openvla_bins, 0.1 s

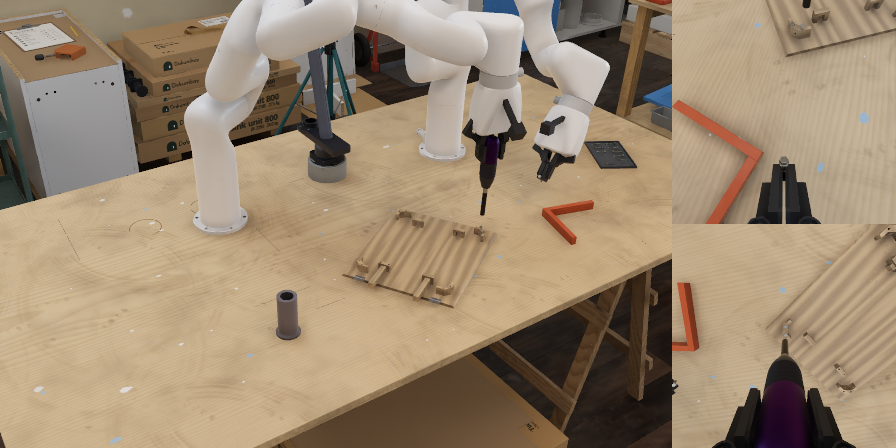R 326 -160 1650, 1 84 55, -94 19 -27, 35. L 494 -126 1839, -39 92 9, -73 -37 57, 2. Camera 983, 0 -84 -54

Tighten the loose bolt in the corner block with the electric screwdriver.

128 131 130 128 128 128 1 128 128 128 128 128 128 1
